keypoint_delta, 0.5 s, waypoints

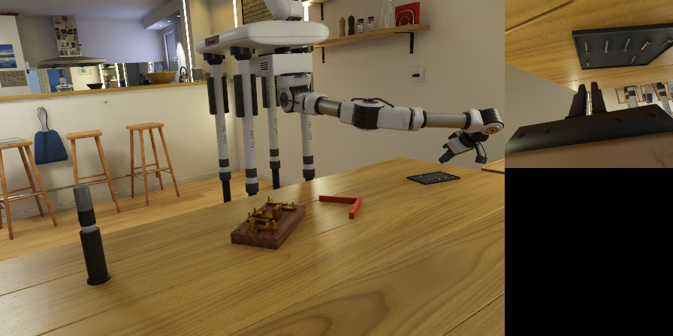R 673 336 1285, -22 67 70, -91 11 -39, 10. Base. Camera 399, -2 24 97, 100 7 0

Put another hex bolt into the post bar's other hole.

R498540498501501501501501501 B500500500
